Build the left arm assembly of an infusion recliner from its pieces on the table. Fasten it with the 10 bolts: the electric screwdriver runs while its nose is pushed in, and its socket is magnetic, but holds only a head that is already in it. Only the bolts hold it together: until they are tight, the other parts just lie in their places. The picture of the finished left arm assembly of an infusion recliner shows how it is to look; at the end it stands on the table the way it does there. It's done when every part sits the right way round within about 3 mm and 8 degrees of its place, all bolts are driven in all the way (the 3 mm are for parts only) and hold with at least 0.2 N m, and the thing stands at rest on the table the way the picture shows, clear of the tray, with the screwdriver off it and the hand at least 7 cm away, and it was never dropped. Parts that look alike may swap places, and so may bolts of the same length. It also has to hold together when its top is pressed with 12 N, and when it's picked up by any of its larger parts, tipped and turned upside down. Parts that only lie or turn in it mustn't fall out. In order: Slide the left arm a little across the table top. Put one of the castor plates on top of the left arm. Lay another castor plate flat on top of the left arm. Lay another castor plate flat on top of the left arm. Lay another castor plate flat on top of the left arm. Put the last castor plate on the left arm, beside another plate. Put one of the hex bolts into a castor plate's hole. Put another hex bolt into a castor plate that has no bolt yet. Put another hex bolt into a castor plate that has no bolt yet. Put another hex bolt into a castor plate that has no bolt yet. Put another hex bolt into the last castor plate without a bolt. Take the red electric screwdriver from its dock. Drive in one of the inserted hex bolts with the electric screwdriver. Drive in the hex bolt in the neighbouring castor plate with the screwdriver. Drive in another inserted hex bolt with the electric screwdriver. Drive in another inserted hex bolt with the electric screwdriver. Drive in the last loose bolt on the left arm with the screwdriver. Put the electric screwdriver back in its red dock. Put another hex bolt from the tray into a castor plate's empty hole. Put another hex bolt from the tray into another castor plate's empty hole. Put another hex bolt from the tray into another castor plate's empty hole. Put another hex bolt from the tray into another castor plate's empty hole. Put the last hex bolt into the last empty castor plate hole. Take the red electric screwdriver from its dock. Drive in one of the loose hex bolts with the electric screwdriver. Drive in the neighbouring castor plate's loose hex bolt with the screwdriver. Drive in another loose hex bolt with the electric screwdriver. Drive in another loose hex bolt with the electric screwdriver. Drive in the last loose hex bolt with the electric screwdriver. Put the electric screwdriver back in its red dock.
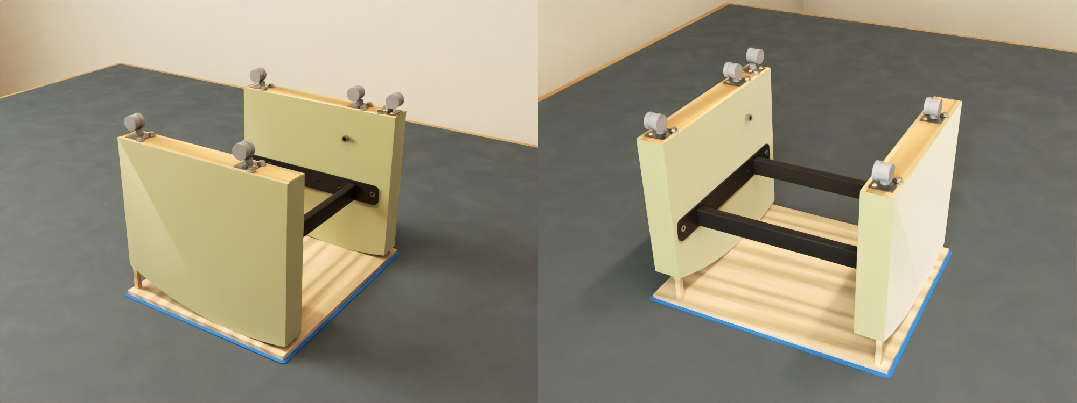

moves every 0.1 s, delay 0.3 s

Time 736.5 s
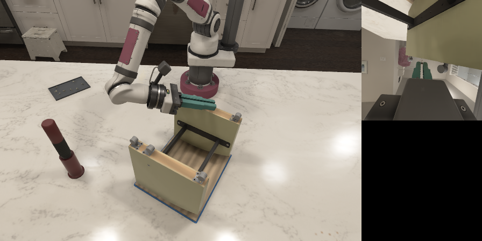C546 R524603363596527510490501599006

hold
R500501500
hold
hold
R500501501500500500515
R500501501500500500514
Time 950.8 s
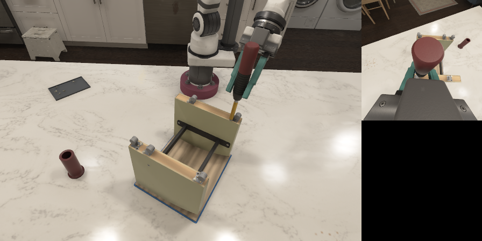C546 R532583350464574444416501555030

hold
R500502500
hold
hold
hold
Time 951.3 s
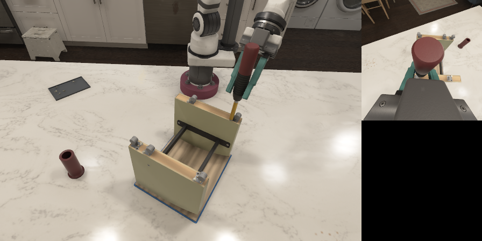C546 R532584350464575444416500555030

hold
R500503500
hold
R500503500
hold
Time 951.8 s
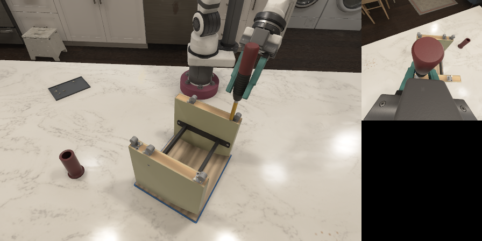C546 R532584350464575444416500555030

R500503500
R500504500
hold
hold
hold
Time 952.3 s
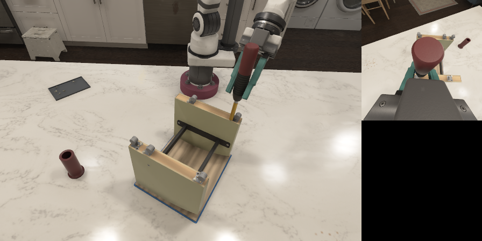C546 R532584350464574444416501555030

hold
hold
R499503500
hold
hold
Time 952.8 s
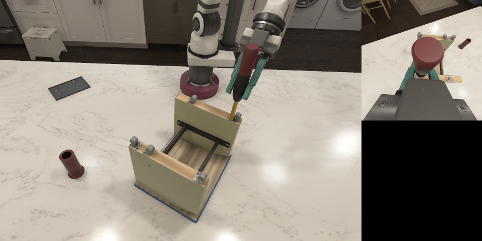C546 R532584350464574444416501554030

hold
hold
hold
hold
R499499500
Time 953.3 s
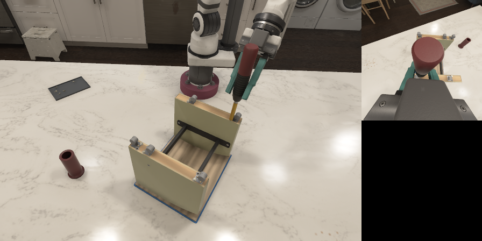C546 R532584350464574444416501555030

R499491500
R499482501501500501500
R499473502502499501500
R495473504506498502500
R487483509515496505500
R483494514522493506500
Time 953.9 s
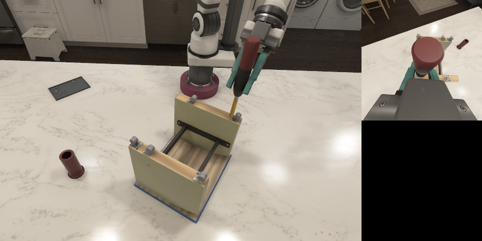C546 R532579350464575445416500555030

R482501517525490504500
R483505518525488500500
R484505518524486497500
R485505517522483494500
R487504516520481490500
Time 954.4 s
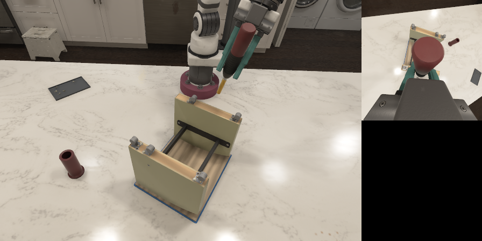C546 R525574357465588468410479539030

R490503514516480487500
R492502512512479484500
R494501511507477482500
R495499510502477481500
R495497508496477481500
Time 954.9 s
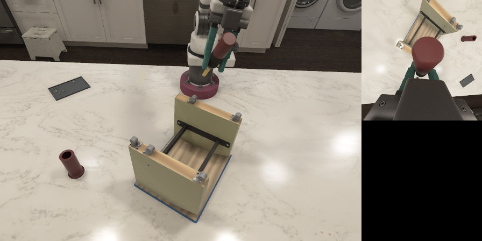C546 R518576366490599493401490500030

R495495505491477482500
R494493502487478484500
R494491500483479486500
R493491499479481488500
R492492499476483490500
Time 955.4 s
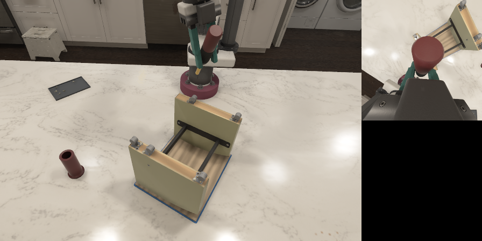C546 R516575370527596491412521458029

R491495499476485494500
R491499498478488497500
R492503498483492499500
R495507498491496500500
R497507499497498500500
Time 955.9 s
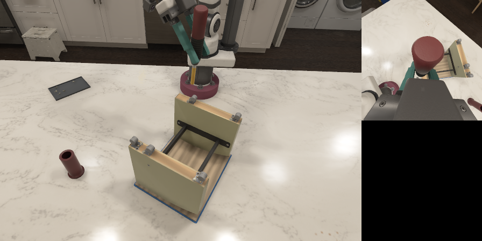C546 R511571369550580466434510425030

hold
hold
hold
hold
R500500500
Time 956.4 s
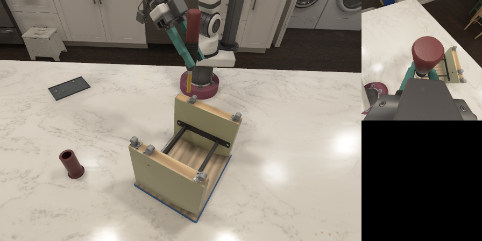C546 R509574368553575460439501421030

R500500500499500500500
hold
hold
hold
hold
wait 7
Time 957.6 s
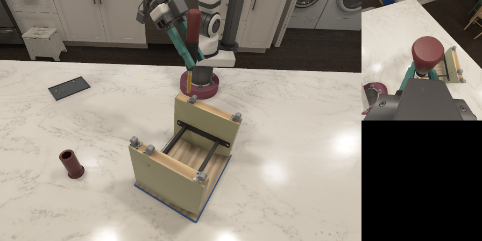C546 R509574368553574459439501421030

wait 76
R500500500
R500502500
R500506501
R501510501
R500511501
R500510501
R499508501
R499506500
R499504500
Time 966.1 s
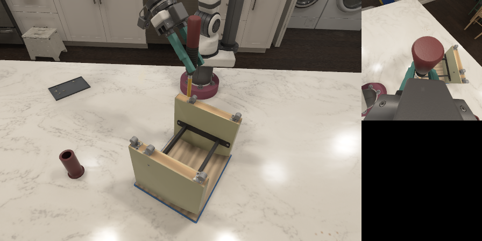C546 R510578369553574459439501421030

R500502500
R500501501
R501501501
R500501500
R500502500
